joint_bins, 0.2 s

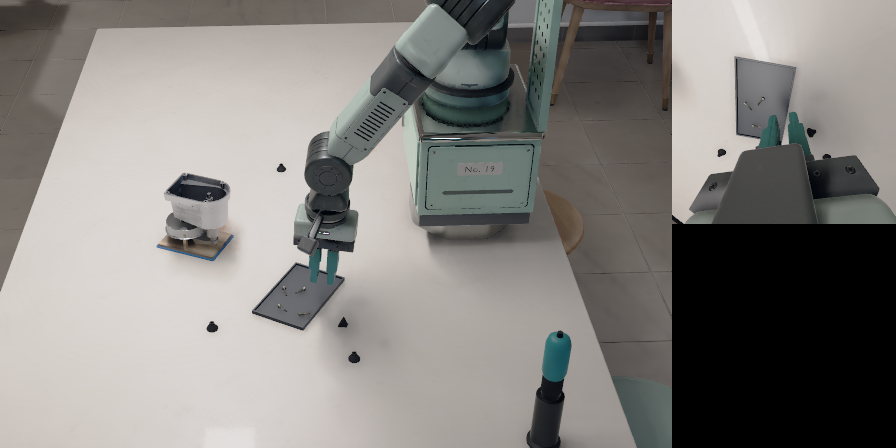R joints -84 58 -40 120 67 31 94, 263 263 65, 5 -9 -99, -98 17 -7, 16. Camera 282 1589 1091, -3 -82 -57, -100 4 -1

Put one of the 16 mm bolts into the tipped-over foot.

135 128 126 130 139 133 154 43
